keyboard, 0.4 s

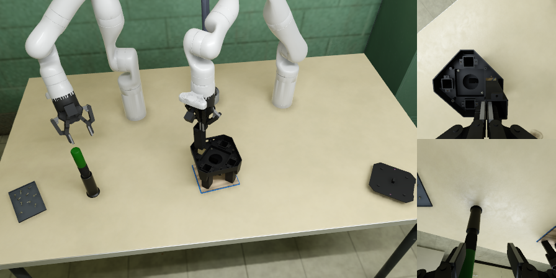R -443 910 875, 26 89 -37, 83 -1 56, 61. L -23 874 887, -1 100 0, -87 -1 49, 2. Camera 1121, 0 73 68, 100 1 0

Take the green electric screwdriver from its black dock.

R> a11 f3 s14 k5 q7 l4 L> f4 x2
